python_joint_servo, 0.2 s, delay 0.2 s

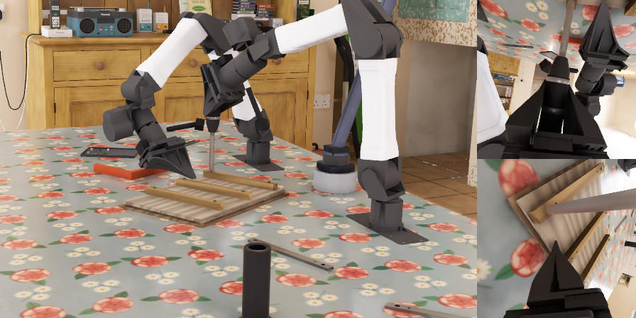R joints 13 28 104 58 46 -7, 314 -122 29, -28 65 -71, -16 70 70, 0. L joints 64 5 104 13 86 -3, 259 -134 173, 30 -79 -54, 93 36 0, 34. Camera 938 1542 473, -40 -89 -22, -92 40 2
right.servo_j([0.233, 0.485, 1.818, 1.010, 0.806, -0.116])
right.gripper.move(0.000)
left.servo_j([1.118, 0.094, 1.822, 0.222, 1.496, -0.047])
left.gripper.move(0.034)

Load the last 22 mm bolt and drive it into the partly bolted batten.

left.servo_j([1.118, 0.093, 1.824, 0.221, 1.496, -0.048])
left.gripper.move(0.024)
